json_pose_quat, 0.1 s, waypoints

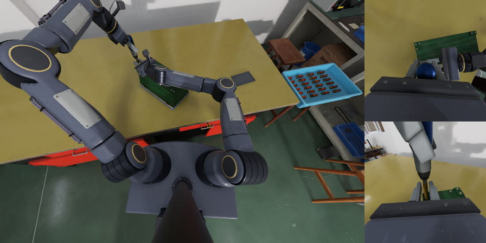R 615 294 948, 64 72 -25, 75 -66 1, 19. L 619 284 1036, 27 -34 -90, -80 -61 -1, 35. Base. Camera 32 4 1468, 39 2 -92, 5 -100 0
{"right": {"position": [0.615, 0.294, 0.948], "rotation": [0.250, -0.719, -0.326, -0.560], "gripper": 0.019}, "left": {"position": [0.619, 0.284, 1.036], "rotation": [0.097, 0.873, -0.433, 0.202], "gripper": 0.035}, "base": [0.000, 0.000, 0.000]}

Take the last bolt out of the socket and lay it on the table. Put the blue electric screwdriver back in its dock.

{"right": {"rotation": [0.210, -0.738, -0.274, -0.579]}, "left": {"position": [0.618, 0.285, 1.034], "rotation": [0.109, 0.841, -0.494, 0.192], "gripper": 0.000}}
